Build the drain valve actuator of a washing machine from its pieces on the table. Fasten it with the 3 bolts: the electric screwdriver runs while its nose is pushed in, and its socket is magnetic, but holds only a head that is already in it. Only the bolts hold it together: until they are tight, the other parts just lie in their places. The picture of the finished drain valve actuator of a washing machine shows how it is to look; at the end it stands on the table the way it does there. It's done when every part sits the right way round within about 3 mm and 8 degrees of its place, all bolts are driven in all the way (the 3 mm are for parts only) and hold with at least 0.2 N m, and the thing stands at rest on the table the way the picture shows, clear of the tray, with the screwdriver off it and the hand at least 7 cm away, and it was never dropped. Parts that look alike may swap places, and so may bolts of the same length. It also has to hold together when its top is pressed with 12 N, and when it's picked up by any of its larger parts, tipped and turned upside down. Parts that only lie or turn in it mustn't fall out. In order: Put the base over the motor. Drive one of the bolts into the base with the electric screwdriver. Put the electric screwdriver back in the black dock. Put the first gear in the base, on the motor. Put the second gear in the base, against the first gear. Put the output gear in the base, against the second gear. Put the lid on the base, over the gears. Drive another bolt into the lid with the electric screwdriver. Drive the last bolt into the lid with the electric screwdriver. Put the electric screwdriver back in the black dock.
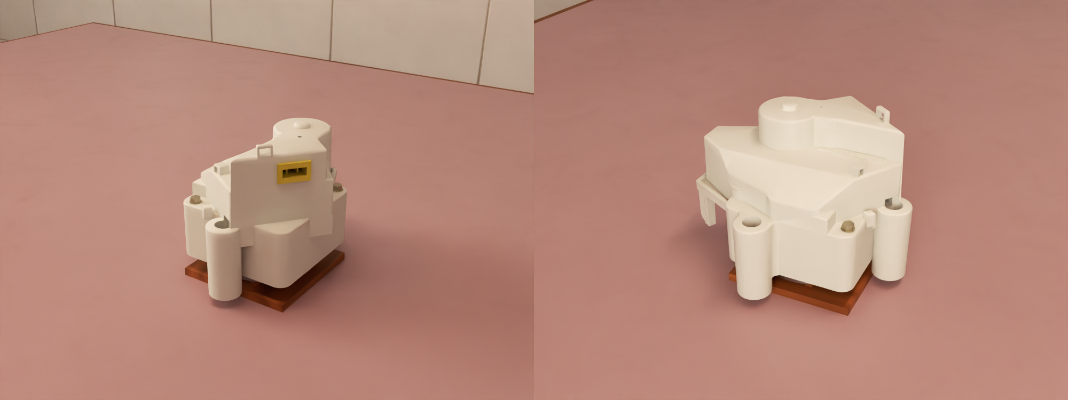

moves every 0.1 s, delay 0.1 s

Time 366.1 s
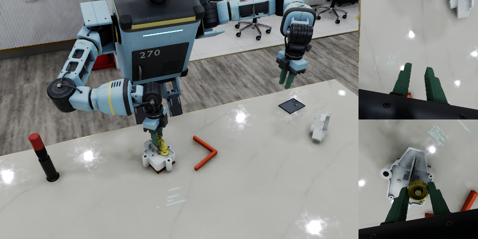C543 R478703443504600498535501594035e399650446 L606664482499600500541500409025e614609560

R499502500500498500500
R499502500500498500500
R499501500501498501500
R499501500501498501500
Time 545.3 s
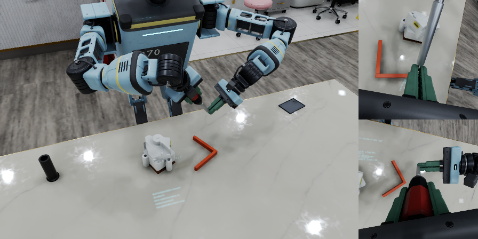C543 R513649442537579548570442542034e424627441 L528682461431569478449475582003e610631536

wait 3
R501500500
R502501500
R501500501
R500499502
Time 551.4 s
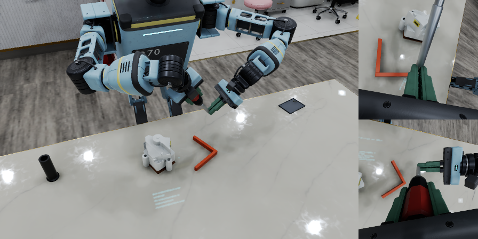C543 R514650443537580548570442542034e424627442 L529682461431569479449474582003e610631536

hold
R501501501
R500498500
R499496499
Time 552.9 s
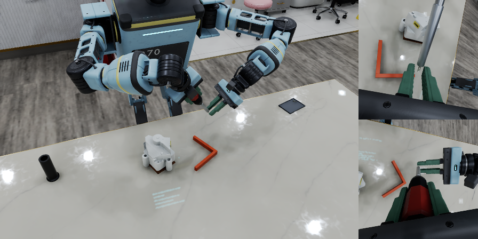C543 R514649442537580548570442542034e424626442 L528682461431569478449475582015e610631536

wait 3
R498496498
R497493497
R496490495
R495490495
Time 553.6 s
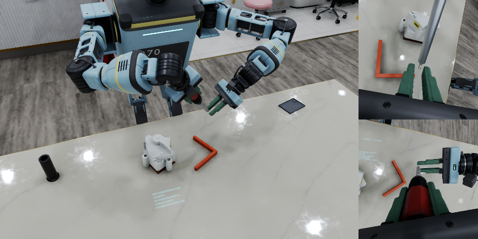C543 R513648441537580548570442542034e424626442 L528682461431569478449475582015e610631536

R495491496
R497494497
R499496498
hold
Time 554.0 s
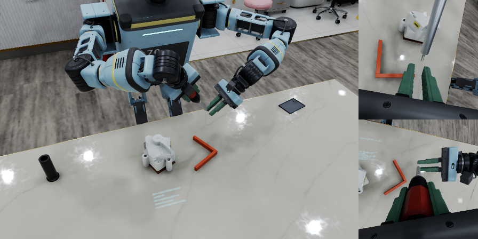C543 R511645439537580548570442542034e423624442 L528682461431569478449475582015e610631536

hold
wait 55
R499499500 L500499500
R496498499498498500500 L503497501
R492496496495496500500 L507493502
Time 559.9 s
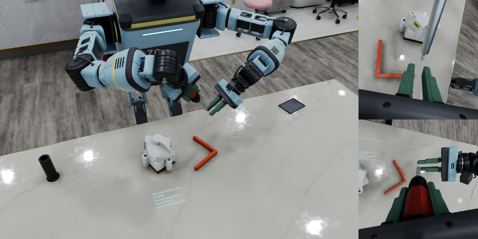C543 R511645439537580548570442542034e423624442 L528682461431569478449475582015e610631536

R487494493492493501500 L515489504500500498500
R482494491488489502500 L523486506501500497500
R477496489485486502500 L532484509502500494500
R473499486483483503500 L541485511503500490500
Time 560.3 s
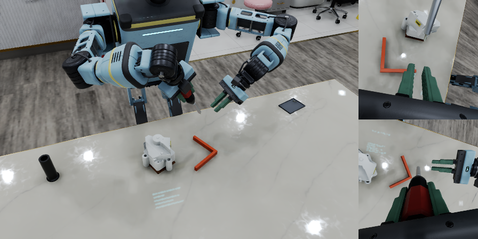C543 R506643436531586541565449556034e421621441 L535678463433571479448475582015e611629540

R471503485483482504500e486489500 L547488514504500486500e506483520
R470509486483481505500 L552491516505500484500
R470516486484481506500 L554493516505500483500
R472521486485481506500 L555493516506500482500
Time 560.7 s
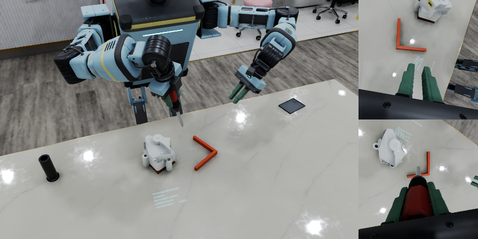C543 R493645430517596524548471583034e415617441 L555672469447583483444481581015e614623549

R475527488487483507500 L555493516506500481500e501488513
R478529489489485506500 L555493515506500482500
R483526492492488505500 L555493515506500482500
R488526495495492504500 L554495516506500482500
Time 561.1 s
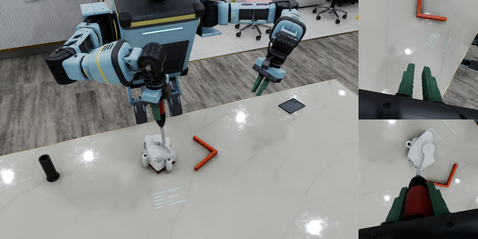C543 R482656424504600505526494596034e408618442 L578668476471595490440490579015e615618556

R495514497497496502500 L549491514505500484500
R498508499499498501500 L541492512504500486500
R499503500 L530495508503500490500
L519497504502500493500e500495501
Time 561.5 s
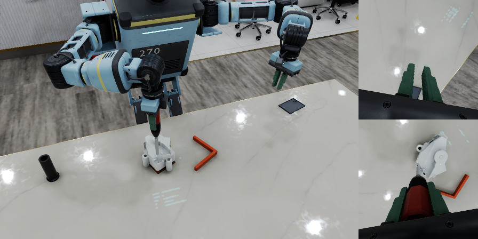C543 R479664423499600500518500598034e406622442 L599665482493600497439498579015e615617560

R500499500 L509498502
hold
hold
L500501500
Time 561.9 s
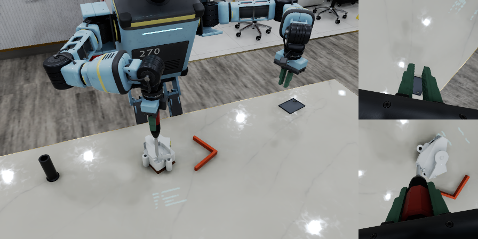C543 R479665423499600500518500598034e406623442 L604664484500600499438500579015e615616560

hold
L500500500
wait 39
R500499500
R500499499500501499500
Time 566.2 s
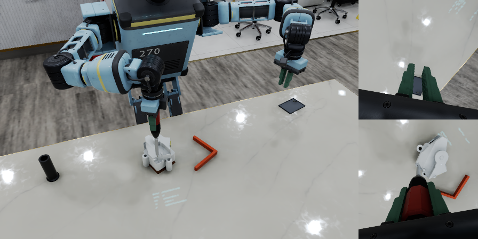C543 R479665423499600500518500598034e406623442 L604665484500600499438500579015e615616560

R500500498
R500502498
R500503499
R500504500
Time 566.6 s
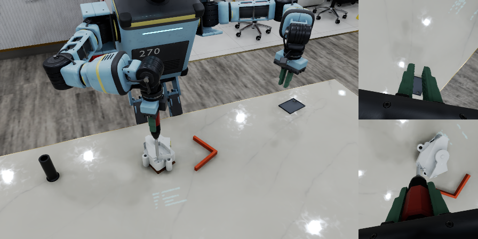C543 R479666422500600501519499598034e405623442 L604665484500600499438500579015e615616560

R500504501
R500504500
R500504500
R500504500
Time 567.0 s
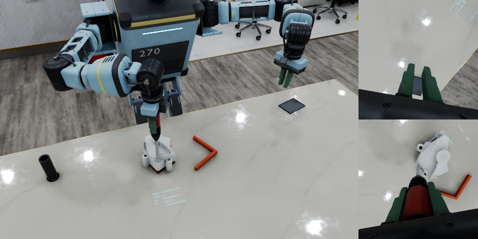C543 R479668422500600500519500598034e405624442 L604665484500600499438500579015e615616560

R500504500
R500503500
R500502500
R500502500
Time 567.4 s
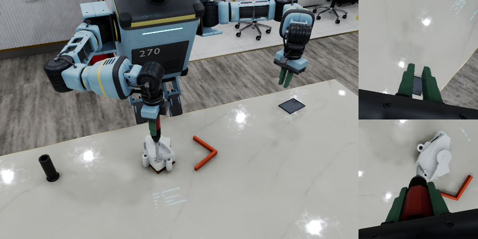C543 R479670422500600500519499598034e405625442 L604665484500600499438500579015e615616560

R501502500
R501502500
R500503501
R499503500
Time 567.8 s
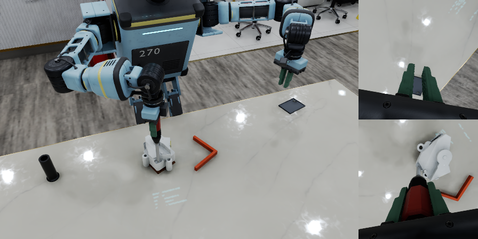C543 R479671422500600501519499598034e405626442 L605665484500600499438500579015e615616560

R499503500
R500505500
R500499500
hold
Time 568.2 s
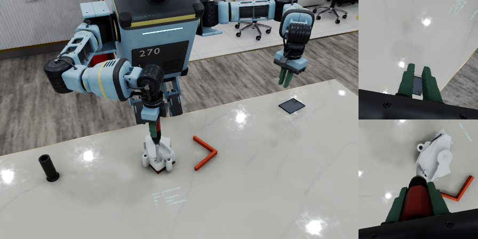C543 R479672422501600500519500598034e405627442 L604665484500600499438500579015e615616560

hold
R500499500
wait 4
R500499499
R501500498
